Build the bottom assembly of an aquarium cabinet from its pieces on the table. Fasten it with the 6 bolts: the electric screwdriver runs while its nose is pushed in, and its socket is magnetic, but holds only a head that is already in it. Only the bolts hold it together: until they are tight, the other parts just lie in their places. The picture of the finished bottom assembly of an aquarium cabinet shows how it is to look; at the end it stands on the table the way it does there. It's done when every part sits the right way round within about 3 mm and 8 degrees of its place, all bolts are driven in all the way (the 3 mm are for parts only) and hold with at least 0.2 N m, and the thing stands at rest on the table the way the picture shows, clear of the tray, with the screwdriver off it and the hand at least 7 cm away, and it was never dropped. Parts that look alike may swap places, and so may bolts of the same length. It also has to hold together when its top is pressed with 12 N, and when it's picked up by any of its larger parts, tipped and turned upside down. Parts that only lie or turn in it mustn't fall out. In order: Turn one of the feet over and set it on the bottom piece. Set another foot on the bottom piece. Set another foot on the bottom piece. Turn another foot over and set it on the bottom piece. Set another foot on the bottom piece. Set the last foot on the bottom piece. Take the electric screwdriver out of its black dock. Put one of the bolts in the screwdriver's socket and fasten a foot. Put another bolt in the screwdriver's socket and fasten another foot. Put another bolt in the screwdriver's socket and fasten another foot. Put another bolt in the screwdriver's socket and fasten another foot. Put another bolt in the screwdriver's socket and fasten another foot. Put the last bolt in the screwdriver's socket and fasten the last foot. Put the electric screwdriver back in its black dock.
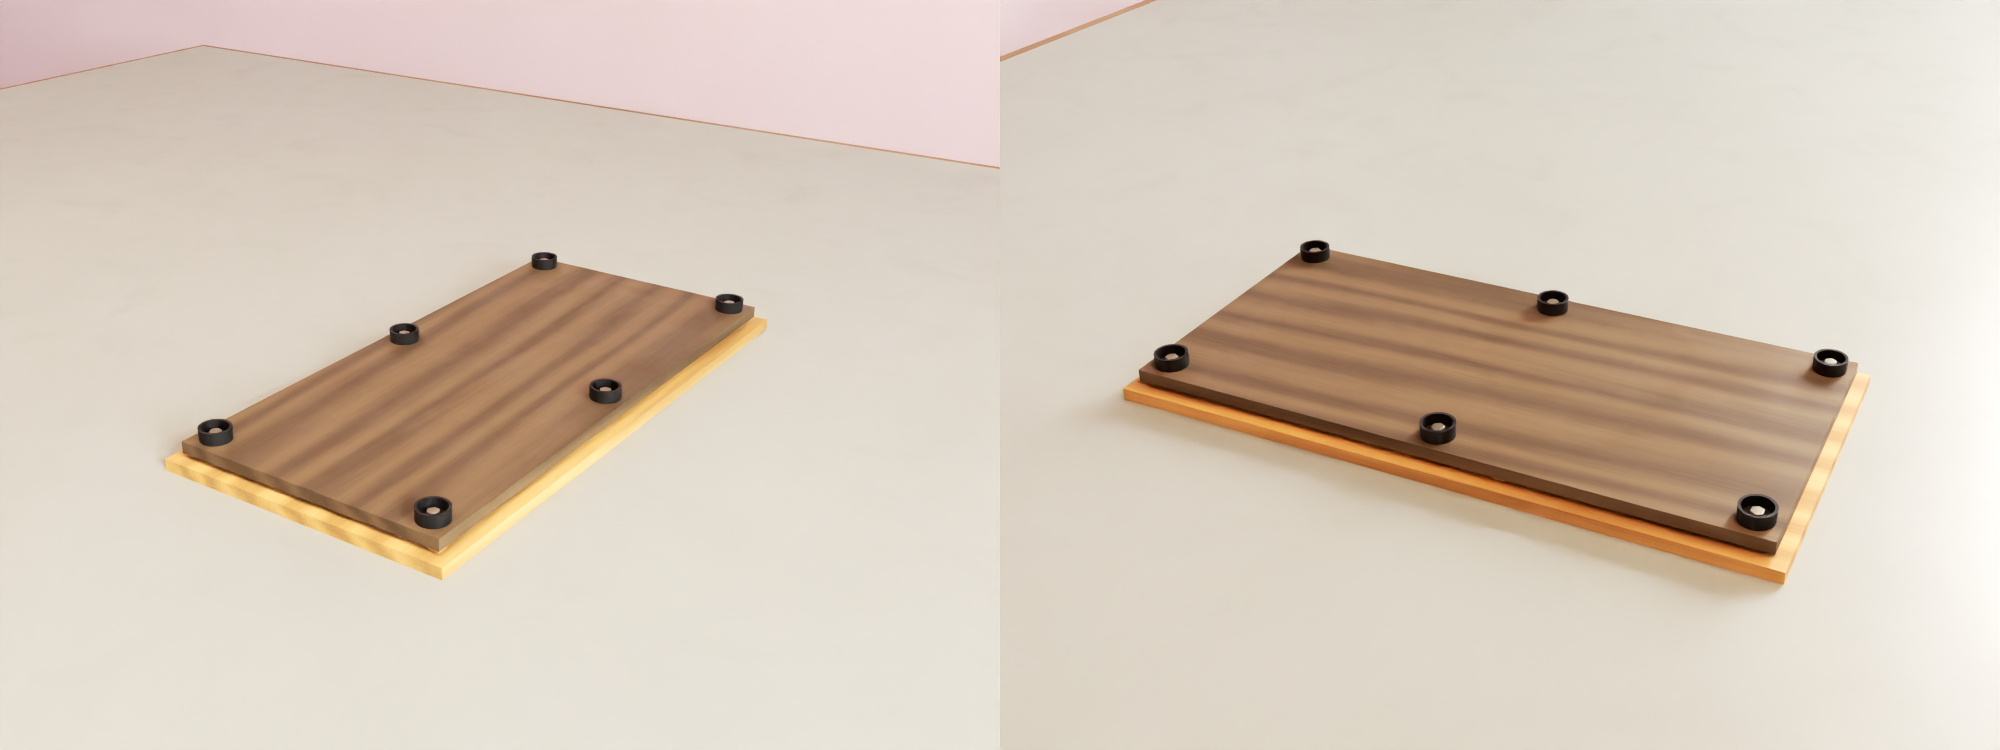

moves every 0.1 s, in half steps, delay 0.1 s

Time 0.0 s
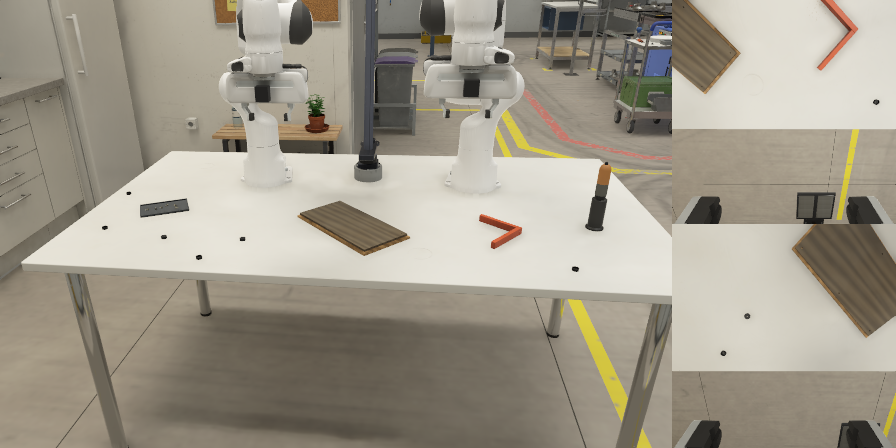C525 R456586587500600500599500487080e434506702 L573580559500600499599500487080e606507673

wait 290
R498508500500500500460
R494522501500498500460
R484546501500498500460
R476570500500498500463
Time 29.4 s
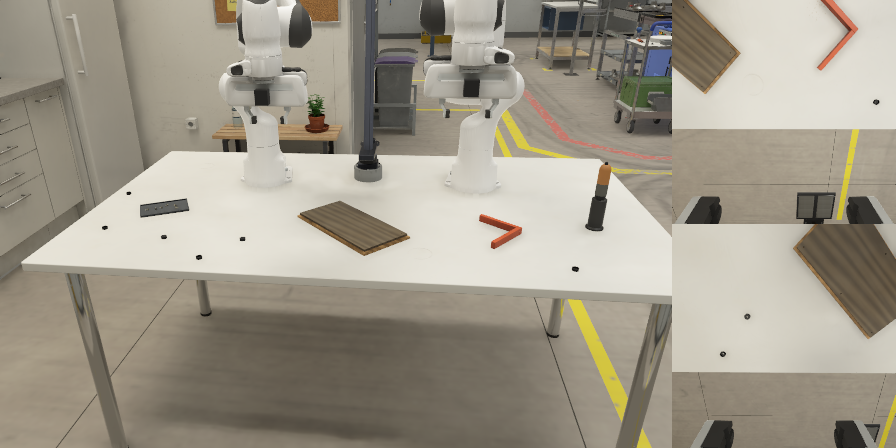C525 R455589587500600500599500488057e434506702 L573580559500600499599500487080e606507673

R470588502500496500500
R467596500500496500500
R465598500500496500500
R466600502498496500500
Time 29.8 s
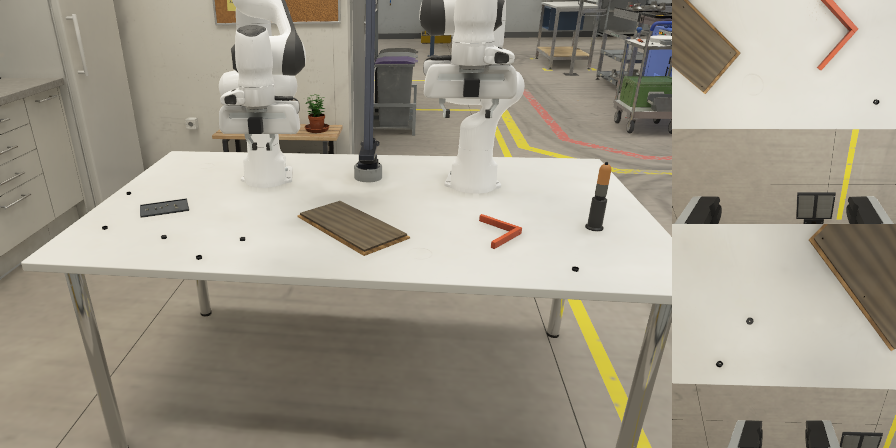C525 R448608587500600501600500490027e434507696 L573580559500600499599500487080e606507673

R468598504498494500500
R470600504
R467600500498496500500
R465600500498496500500
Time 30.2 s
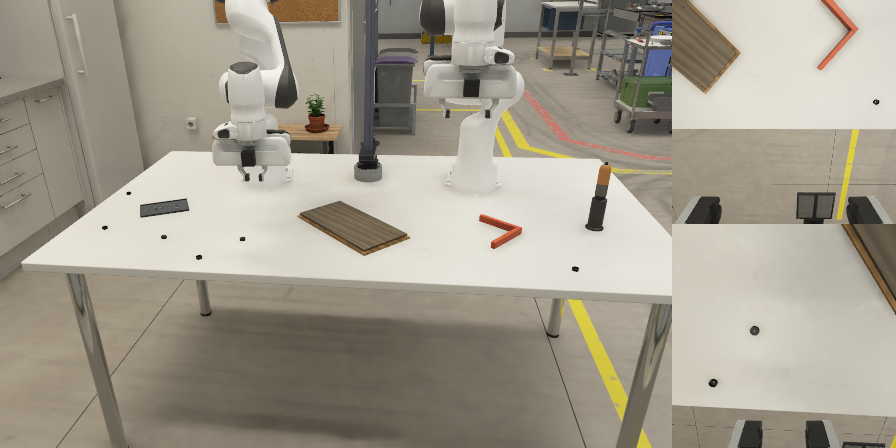C525 R442629588500600501600500494027e434509685 L573580559500600499599500487080e606507673

R465598500498496500500
R468600502500496500500
R470594502500496500500
R472582501498496500500
